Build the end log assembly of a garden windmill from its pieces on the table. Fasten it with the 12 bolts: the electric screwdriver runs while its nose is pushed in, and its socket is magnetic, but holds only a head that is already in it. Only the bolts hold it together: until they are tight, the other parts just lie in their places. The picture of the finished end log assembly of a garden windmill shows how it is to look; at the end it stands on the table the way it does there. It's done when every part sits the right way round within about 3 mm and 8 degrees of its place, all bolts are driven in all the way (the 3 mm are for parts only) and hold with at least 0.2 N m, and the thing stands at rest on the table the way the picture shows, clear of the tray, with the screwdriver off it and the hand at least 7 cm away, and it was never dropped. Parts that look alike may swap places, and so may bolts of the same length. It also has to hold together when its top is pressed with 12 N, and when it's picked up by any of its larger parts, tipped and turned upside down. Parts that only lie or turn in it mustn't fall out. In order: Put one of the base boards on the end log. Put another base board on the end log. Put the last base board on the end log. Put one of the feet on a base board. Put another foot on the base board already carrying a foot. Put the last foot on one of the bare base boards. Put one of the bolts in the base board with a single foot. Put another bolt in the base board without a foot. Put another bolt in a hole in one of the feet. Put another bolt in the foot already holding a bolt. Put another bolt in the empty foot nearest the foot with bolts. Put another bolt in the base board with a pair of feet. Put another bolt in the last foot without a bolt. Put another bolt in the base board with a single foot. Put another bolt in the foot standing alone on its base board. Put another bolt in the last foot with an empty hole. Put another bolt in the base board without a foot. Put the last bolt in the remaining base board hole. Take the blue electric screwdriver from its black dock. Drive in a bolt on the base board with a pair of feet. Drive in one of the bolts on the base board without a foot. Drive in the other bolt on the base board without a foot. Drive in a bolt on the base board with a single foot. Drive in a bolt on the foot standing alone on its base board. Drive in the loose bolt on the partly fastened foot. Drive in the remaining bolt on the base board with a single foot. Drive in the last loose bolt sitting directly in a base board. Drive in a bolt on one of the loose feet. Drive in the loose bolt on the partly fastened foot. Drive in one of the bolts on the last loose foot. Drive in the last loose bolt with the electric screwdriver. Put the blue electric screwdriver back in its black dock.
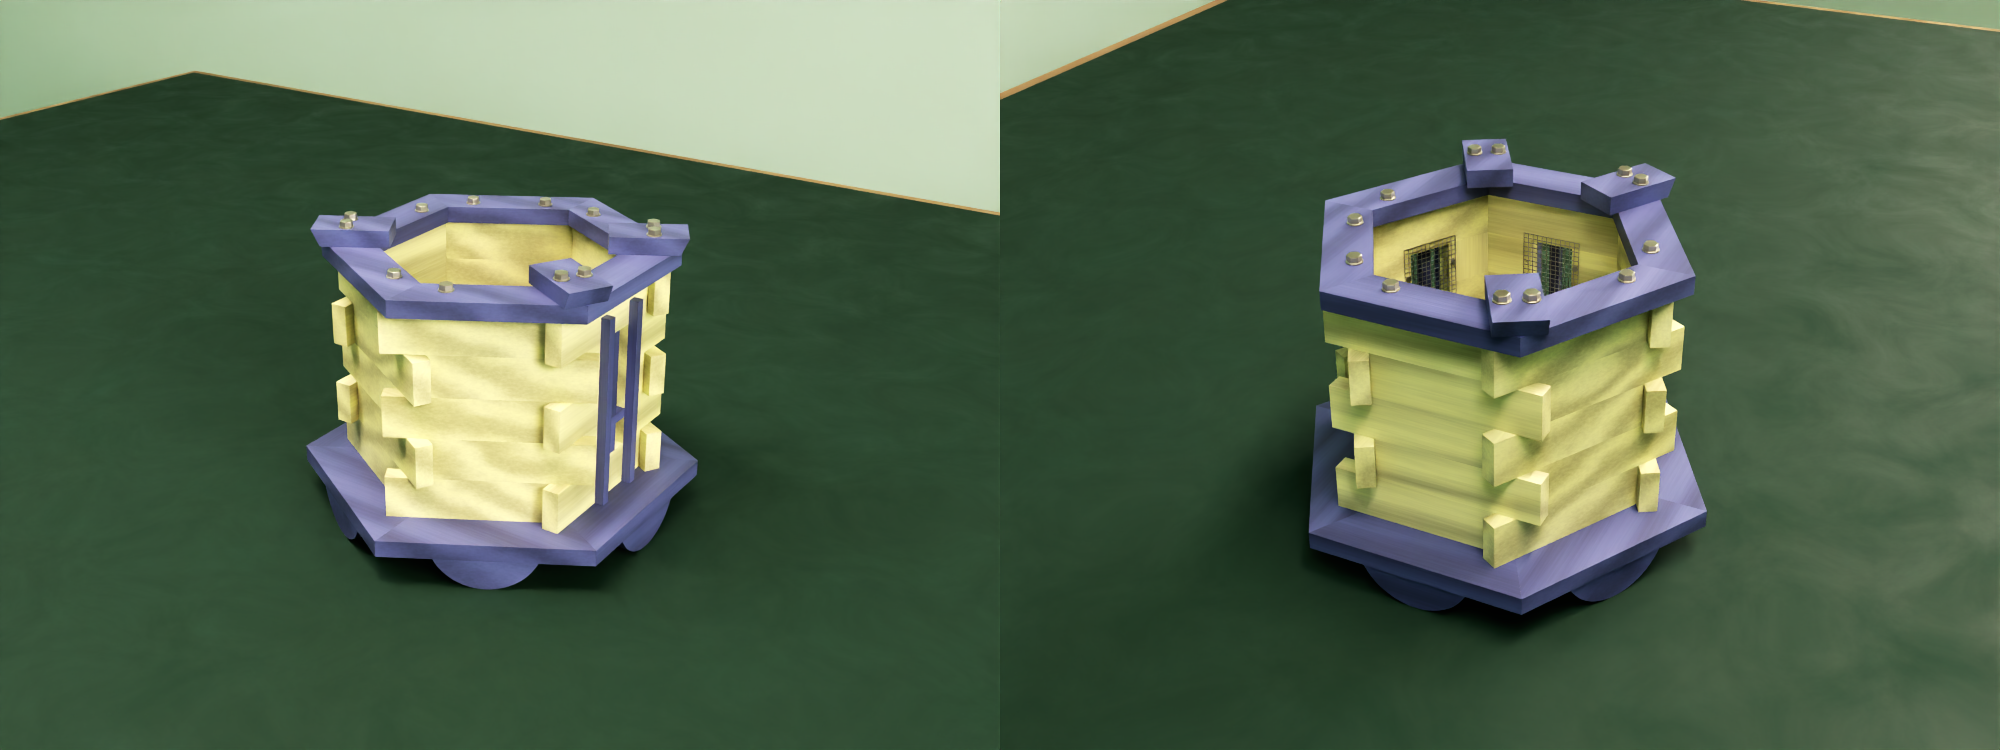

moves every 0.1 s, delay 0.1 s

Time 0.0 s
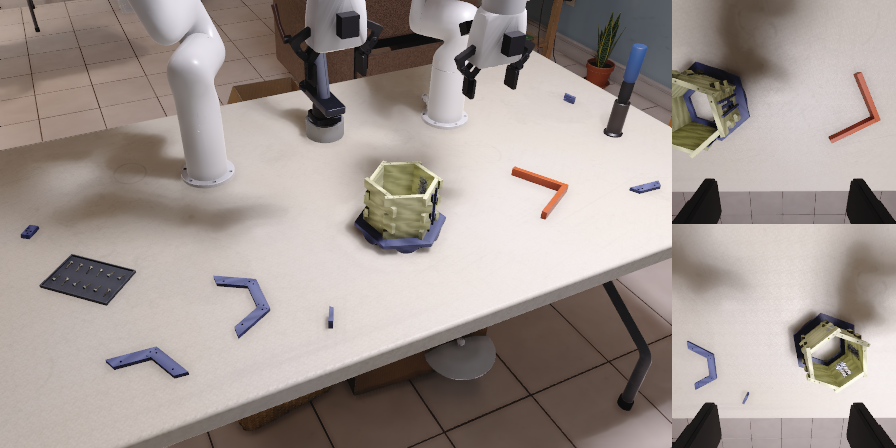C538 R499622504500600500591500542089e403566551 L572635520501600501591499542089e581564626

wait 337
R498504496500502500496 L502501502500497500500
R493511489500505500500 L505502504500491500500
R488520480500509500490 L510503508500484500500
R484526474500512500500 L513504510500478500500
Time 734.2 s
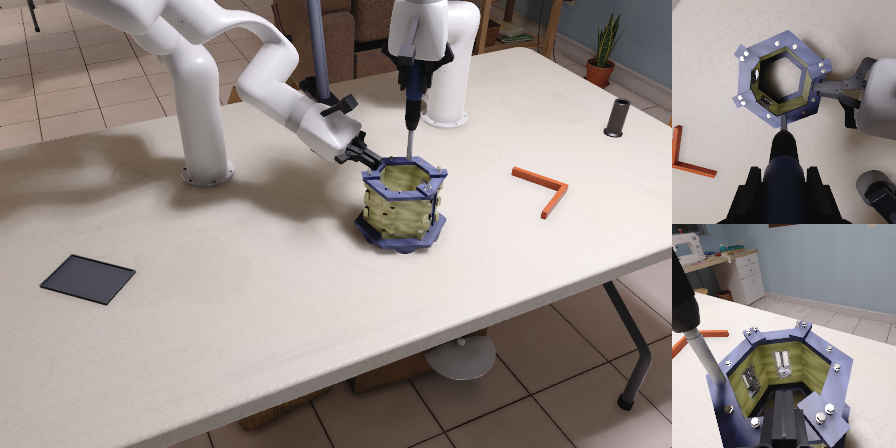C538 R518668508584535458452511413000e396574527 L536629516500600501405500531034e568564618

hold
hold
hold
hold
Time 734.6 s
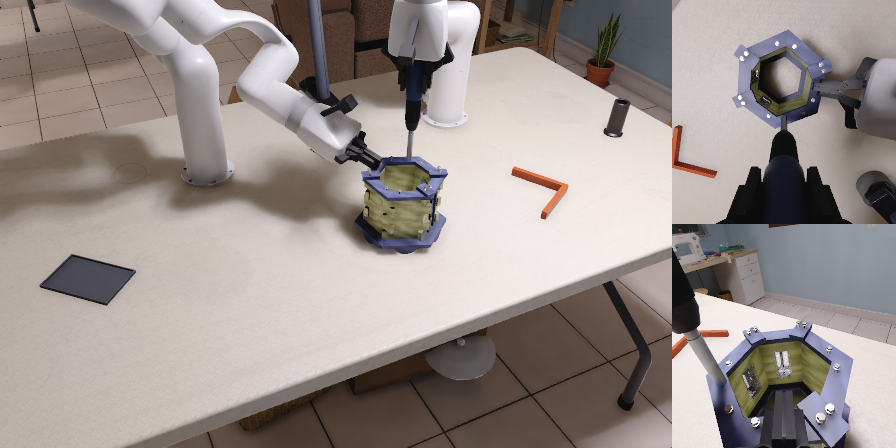C538 R518668508584535458452511413000e396574527 L536629516500600501405500531034e568564618

hold
L501507500
hold
hold
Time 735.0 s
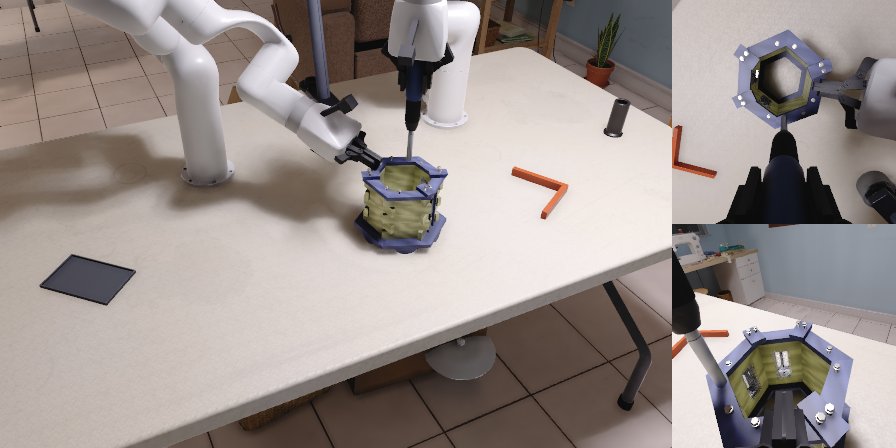C538 R518668508584536458452511413000e396574527 L536629516500600501405500531034e568564618

hold
hold
hold
L500506501
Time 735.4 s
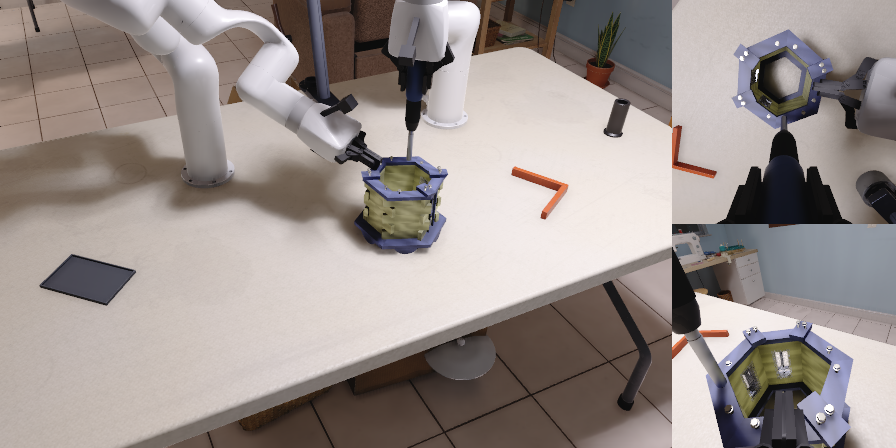C538 R518668508584535458452511413000e396574527 L536629516500600501405500531034e568564618

L500500501
L500493500
L500488500
L498485500
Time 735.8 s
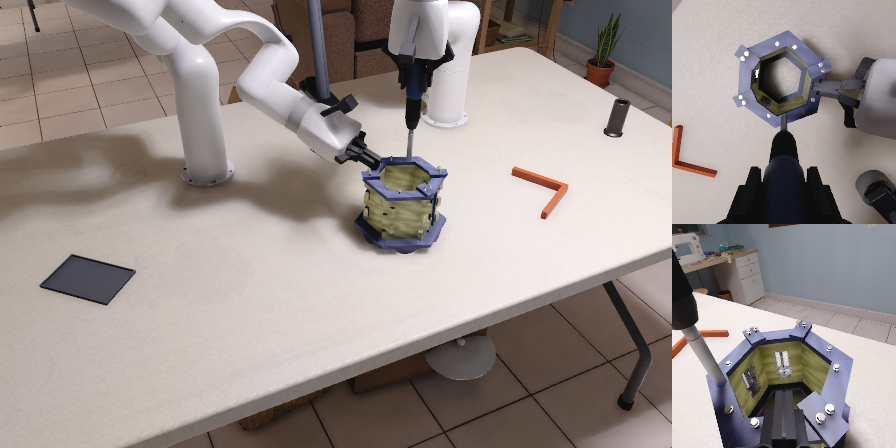C538 R518668508584535458452511413000e396574527 L536628516500600501405500531034e568564618

L490484499
L482493499
L479499500
L481500499
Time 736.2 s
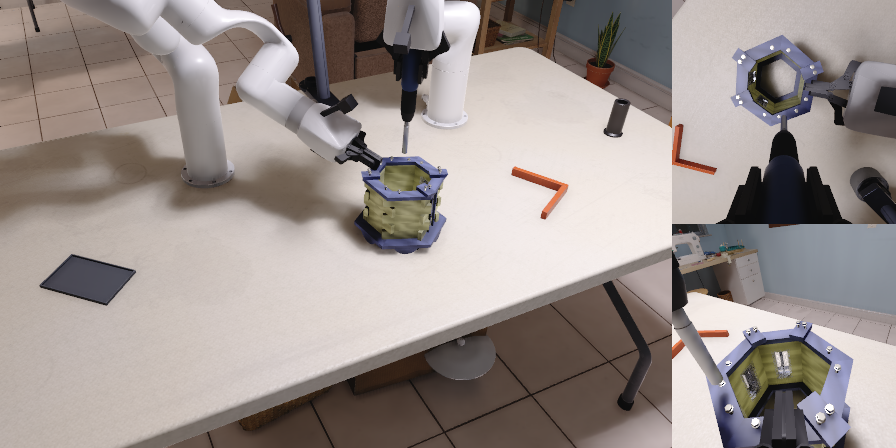C538 R518668508584535458452511413000e396574527 L532624516500600501405500531034e567564616

L488502499
L495503499
L501501499
hold
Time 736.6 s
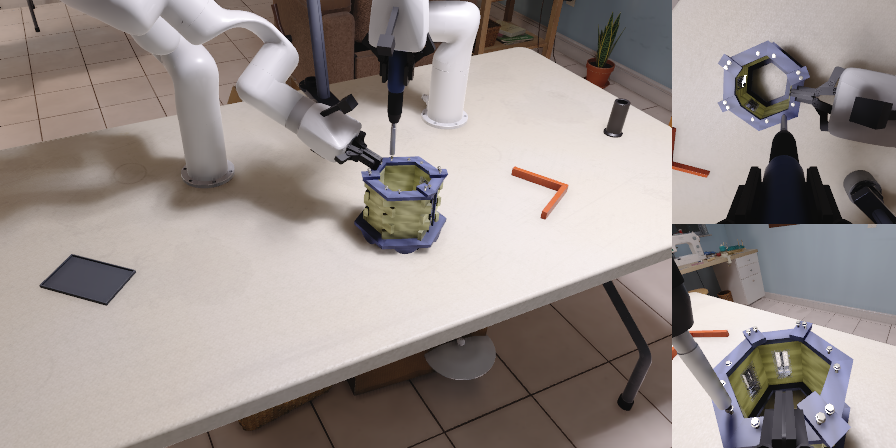C538 R518668508584535458452511413000e396574527 L527625515500600501405500531034e567564614

hold
hold
L500499500
hold
